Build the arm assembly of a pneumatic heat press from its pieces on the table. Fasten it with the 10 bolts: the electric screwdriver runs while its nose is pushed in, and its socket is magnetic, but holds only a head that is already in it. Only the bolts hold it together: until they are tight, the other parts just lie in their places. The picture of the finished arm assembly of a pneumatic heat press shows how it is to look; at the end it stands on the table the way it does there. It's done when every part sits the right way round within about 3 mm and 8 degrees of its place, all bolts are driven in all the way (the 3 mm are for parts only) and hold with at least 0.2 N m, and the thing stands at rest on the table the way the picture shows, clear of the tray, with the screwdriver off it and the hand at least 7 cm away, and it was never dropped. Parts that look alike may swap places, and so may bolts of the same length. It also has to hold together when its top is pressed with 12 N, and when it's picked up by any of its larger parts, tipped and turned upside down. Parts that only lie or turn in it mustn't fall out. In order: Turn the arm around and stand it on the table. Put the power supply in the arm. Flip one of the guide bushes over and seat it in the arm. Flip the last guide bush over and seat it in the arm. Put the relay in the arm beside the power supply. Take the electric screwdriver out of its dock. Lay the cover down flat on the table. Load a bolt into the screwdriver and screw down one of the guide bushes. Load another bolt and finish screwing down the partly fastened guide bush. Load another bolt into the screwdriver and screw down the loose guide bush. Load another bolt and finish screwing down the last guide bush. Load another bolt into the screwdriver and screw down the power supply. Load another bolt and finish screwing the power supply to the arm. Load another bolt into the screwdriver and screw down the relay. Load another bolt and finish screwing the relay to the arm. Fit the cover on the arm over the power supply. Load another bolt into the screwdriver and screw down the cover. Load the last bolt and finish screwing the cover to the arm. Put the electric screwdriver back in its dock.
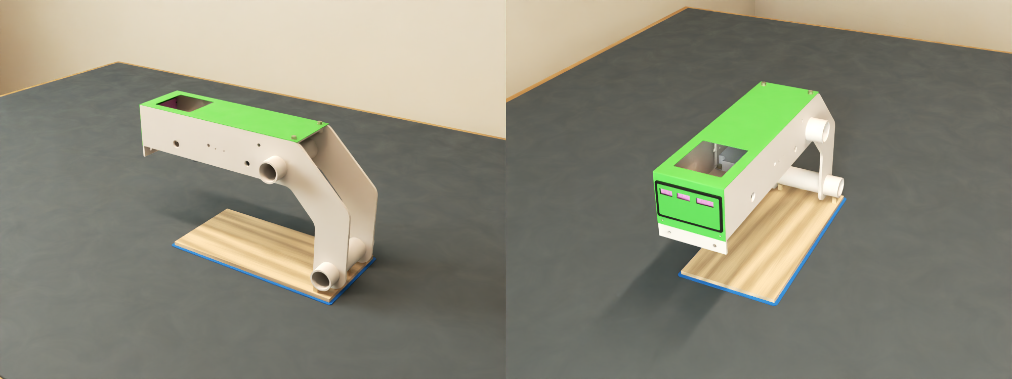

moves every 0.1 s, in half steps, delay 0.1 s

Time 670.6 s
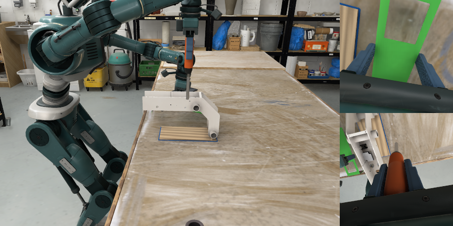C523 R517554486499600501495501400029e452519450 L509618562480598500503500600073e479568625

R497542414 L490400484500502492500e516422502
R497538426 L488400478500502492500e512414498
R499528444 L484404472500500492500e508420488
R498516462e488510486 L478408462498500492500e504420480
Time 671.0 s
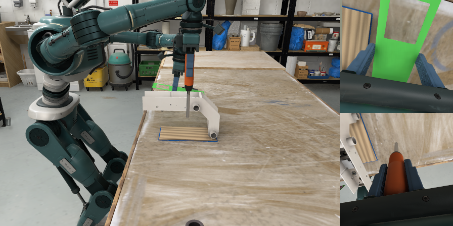C523 R517563469499600501495501400029e447523443 L507597558486599500504500600073e482551625

R496508480 L473418452498500492500e502428468
R498504492 L469426442500500494500
L465438430500502494500
L461454422500502492500
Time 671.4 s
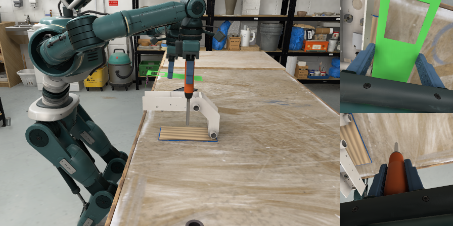C523 R516565465499600501495501400029e447525442 L501580547491600500504500600073e482538615

L461480418500500490500
L465508420498500492500
R500498500 L479532432498500492500
L493548448500500494500
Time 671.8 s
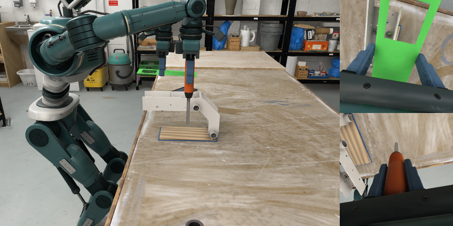C523 R516565465499600501495501400029e447525442 L493578530497600500505500600073e481537601

L506552466500500496500
L516552482
L520544494498502498500
L518536498
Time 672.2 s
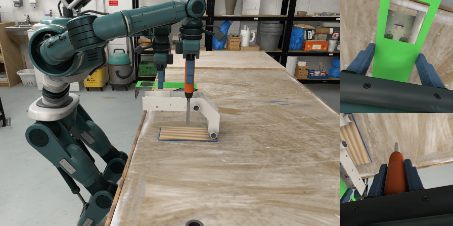C523 R517565465499600501495501400029e447525442 L495589524500600500505500600073e480542597

L514524500
L510514500
L506506500
hold
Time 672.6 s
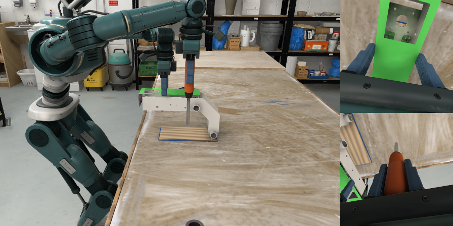C523 R517565465499600501495501400029e447525442 L498594524501600500505500600073e480544597

hold
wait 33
L502502502500498500500
L504504502
L506504500
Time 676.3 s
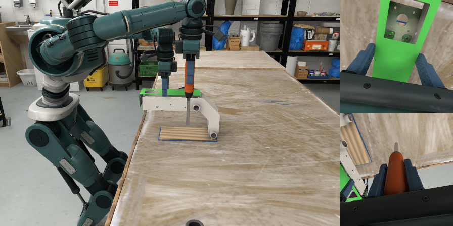C523 R516565465499600501495501400029e447525442 L498594524501600500505500600073e480544597

L506504500502500498500
L504504500
L504504500
L504502500
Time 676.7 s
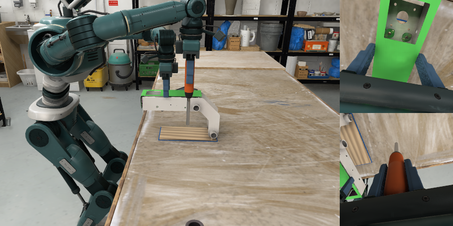C523 R516565465499600501495501400029e447525442 L499595524502600501504499600073e480544596

L506500500
L506498500
L504498500
L504498500
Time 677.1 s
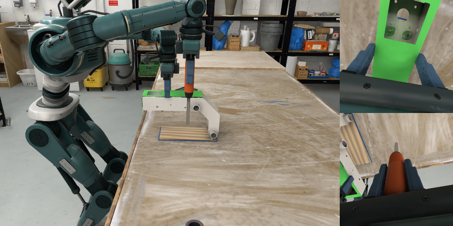C523 R517565465499600501495501400029e447525442 L500595524501600501505499600073e480544596

hold
L500500500
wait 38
L500500502
L500502502
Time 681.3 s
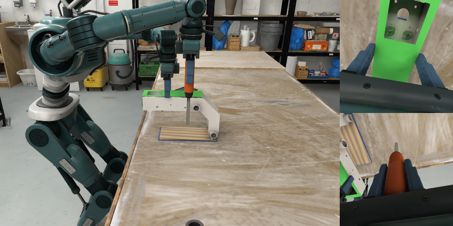C523 R516565465499600501495501400029e447525442 L500596524501600501505499600073e480544596

L500504500
L500506500
L500500500
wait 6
L500500500500500500514
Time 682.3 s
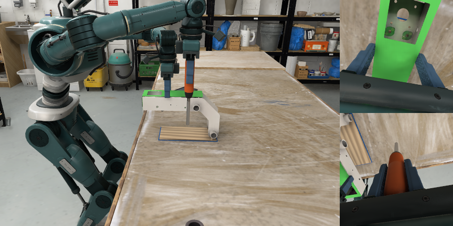C523 R516565465499600501495501400029e447525442 L500596524501600501504499600073e480544596

L500500500500498500510
hold
hold
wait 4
L500504500
